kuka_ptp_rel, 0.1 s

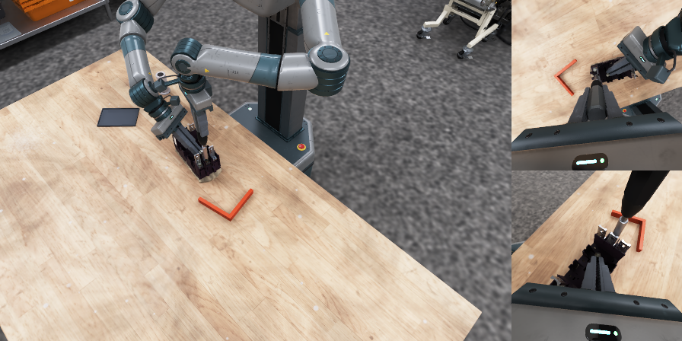R joints 65 -1 -84 62 -84 60 -58, 578 238 69, -23 57 -79, 93 38 0, 5. L joints 85 51 -84 107 88 -93 -140, 583 299 238, -1 0 -100, -26 -97 0, 29. Torso joints 752. Base. Camera 1005 968 1083, -41 -42 -81, -72 70 0

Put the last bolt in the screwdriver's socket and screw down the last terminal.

R: PTP_REL {A1 0.86, A2 1.60, A3 0.75, A4 2.08, A5 0.64, A6 0.58, A7 0.85}
R: GRIP(0.0)
L: PTP_REL {A1 1.58, A2 -0.47, A3 0.94, A4 -0.41, A5 1.59, A6 -1.80, A7 0.47}
L: GRIP(0.2)
